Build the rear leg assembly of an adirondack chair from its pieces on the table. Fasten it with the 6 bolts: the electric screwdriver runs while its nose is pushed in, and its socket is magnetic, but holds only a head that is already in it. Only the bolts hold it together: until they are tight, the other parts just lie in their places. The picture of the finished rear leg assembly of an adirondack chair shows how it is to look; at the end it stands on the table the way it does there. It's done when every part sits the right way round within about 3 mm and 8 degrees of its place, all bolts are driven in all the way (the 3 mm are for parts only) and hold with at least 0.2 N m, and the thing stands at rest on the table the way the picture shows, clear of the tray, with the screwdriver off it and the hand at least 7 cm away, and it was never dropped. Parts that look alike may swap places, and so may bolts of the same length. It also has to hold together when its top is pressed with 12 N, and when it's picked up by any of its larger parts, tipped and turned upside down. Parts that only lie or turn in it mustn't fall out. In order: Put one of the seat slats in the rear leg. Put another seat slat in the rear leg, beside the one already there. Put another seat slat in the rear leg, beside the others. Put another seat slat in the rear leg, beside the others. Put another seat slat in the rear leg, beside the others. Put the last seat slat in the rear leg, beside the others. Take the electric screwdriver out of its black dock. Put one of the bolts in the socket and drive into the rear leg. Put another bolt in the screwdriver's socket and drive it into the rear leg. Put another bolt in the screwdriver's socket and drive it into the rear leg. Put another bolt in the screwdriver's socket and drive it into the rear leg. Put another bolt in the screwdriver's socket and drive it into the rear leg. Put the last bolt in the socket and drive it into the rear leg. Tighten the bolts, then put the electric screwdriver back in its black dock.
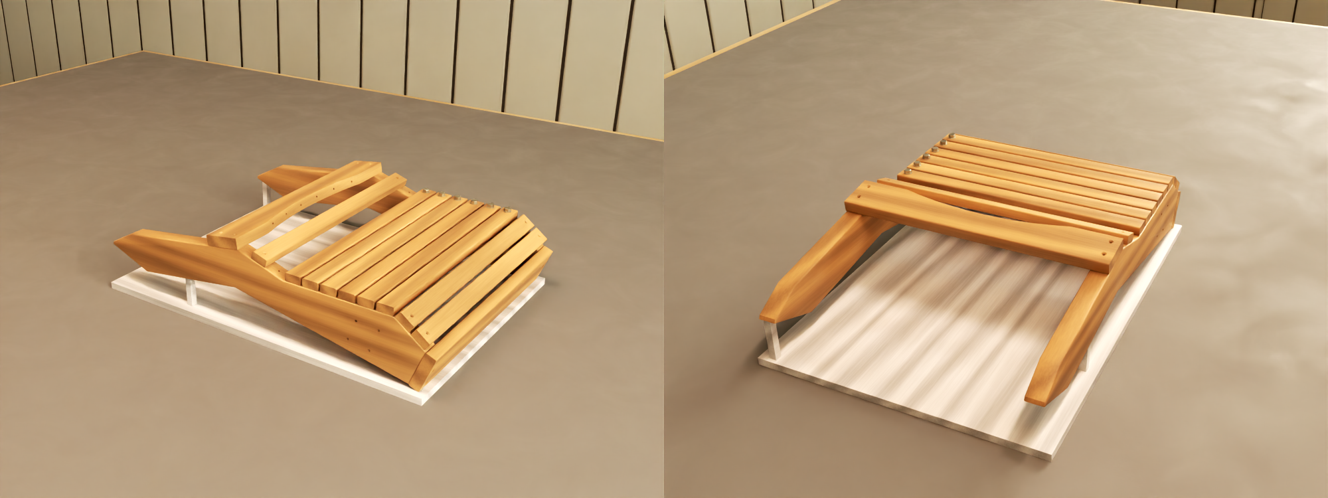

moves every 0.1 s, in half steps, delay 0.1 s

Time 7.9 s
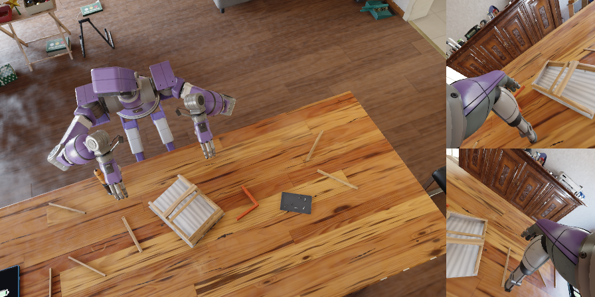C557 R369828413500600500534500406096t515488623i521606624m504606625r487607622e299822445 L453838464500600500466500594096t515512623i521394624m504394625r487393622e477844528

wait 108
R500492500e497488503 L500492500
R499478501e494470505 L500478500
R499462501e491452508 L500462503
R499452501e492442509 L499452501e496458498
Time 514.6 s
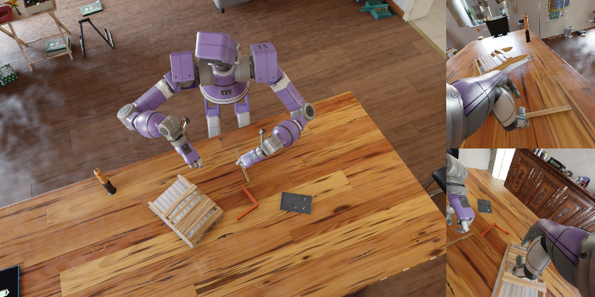C557 R448842445504600509565504424013t517527607i517567608m506543574r490540566e371822494 L504882469485594530584496554013t517473606i518433608m507456574r490460566e577855521

R576570534512474492500 L582448475492468488500
R577568533512474492500 L582448475492468488500
R577570533512474492500 L581446474491468490500e536464519
R577570533510474491500 L581446474491468490500
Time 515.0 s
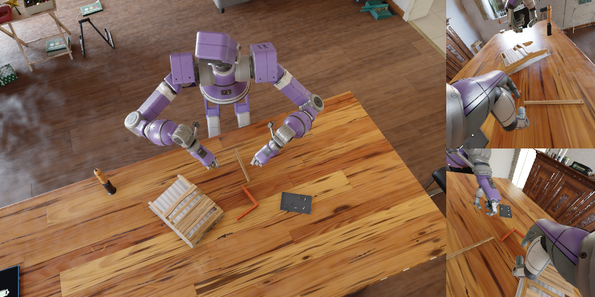C557 R462854451507598517577505437013t517527607i517567608m506543574r490540566e377829491 L518872464486597522571494570013t517473606i518433608m507456574r490460566e585849525

R576570531510474491500 L581448474492468488500
R576570534510474491500 L581444474492468488500
R576570534510474491500e553542485 L578442473491468490500
R575568533512474492500 L577446475491468490500
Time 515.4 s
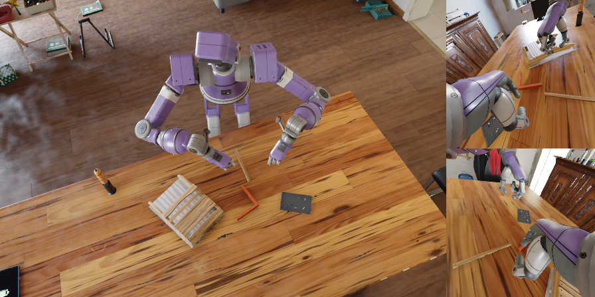C557 R478869459509596526588505453013t517527607i517567608m506543574r490540566e387840488 L535861458490599513553494585013t517473606i518433608m507456574r490460566e592841529

R575566533512474492500 L579448475489468488500
R576568534510474491500 L581446474491468487500
R573566534509476492500 L577448475492470488500
R563558529509478492500 L566456478492474491500
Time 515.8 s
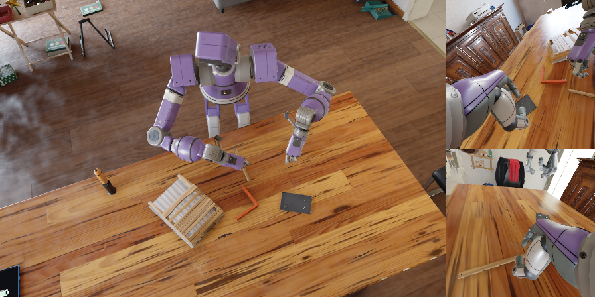C557 R495884467508593537596502473013t517527607i517567608m506543574r490540566e403850485 L554848452497600504529497596013t517473606i518433608m507456574r490460566e597832531

R550542520506484495500 L550468485493480493500
R528524513503492497500 L529482493496488496500
R510508505
L500500500
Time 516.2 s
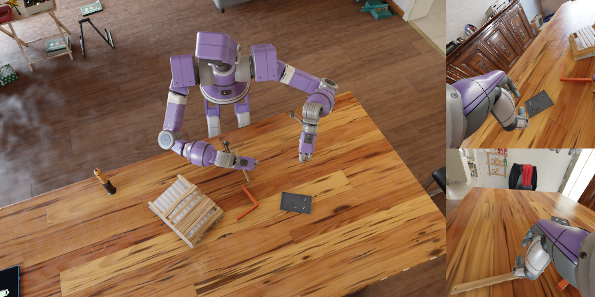C557 R504892471507591541598500482013t517527607i517567608m506543574r490540566e410854485 L563842449500600500517500598013t517473606i518433608m507456574r490460566e598829531

R499500499500500500500
hold
hold
R500500500 L500500500
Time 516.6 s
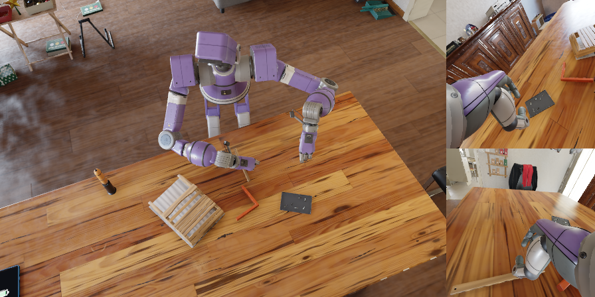C557 R504892471507591541598500482013t517527607i517567608m506543574r490540566e410854485 L563842449501600500517500599013t517473606i518433608m507456574r490460566e598829531

B500497505
B500492513
B500485523
B501479533
B501474541
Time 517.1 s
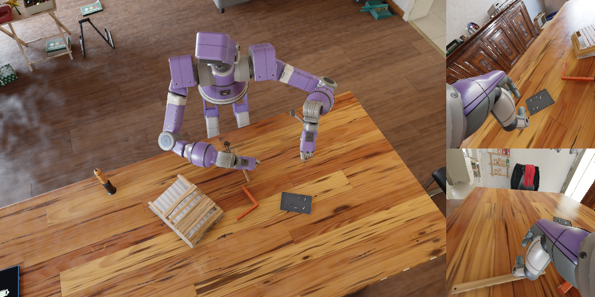C557 R504892471506591541599500486013t517527607i517567608m506543574r490540566e410854483 L564843452500600500514500599013t517473606i518433608m507456574r490460566e596829535

B502470549
B502467554
B502464558
B502463559
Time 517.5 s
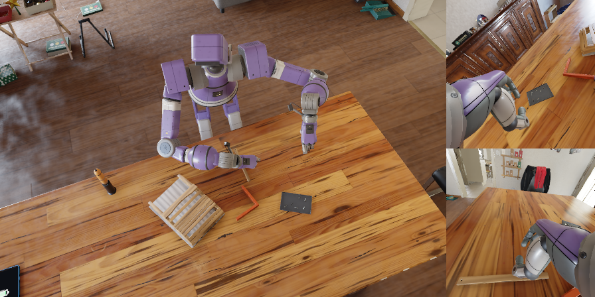C557 R504892474499591542600500501013t517527607i517567608m506543574r490540566e409854469 L566842464500600500499500600013t517473606i518433608m507456574r490460566e584829553

B502463560
B502463561
B502465557
B502467553
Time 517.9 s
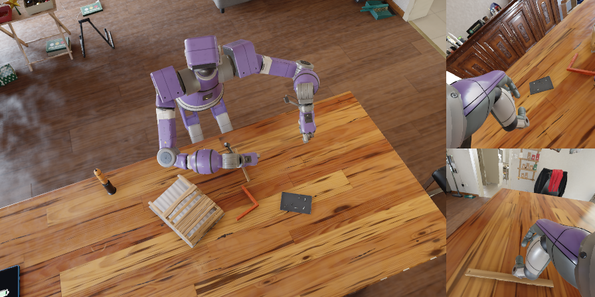C557 R504892477493591541599500516013t517527607i517567608m506543574r490540566e411854459 L566842476501600500484500599013t517473606i518433608m507456574r490460566e573829565

B502471547
B501475540
B501480531
B500486522
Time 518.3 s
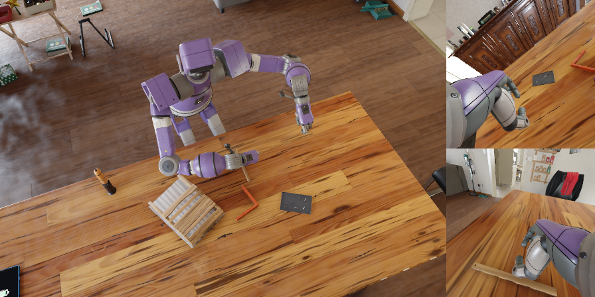C557 R503892479488591540596500529013t517527607i517567608m506543574r490540566e413854449 L565842487501600500470500595013t517473606i518433608m507456574r490460566e559829576

B500493512
hold
hold
hold
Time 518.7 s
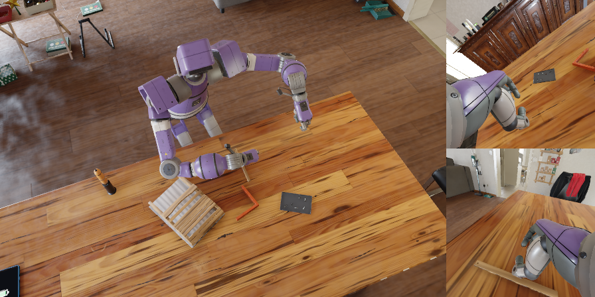C557 R503892480486591539594500533013t517527607i517567608m506543574r490540566e414854446 L565842490501600500466500594013t517473606i518433608m507456574r490460566e555829579

hold
hold
hold
hold
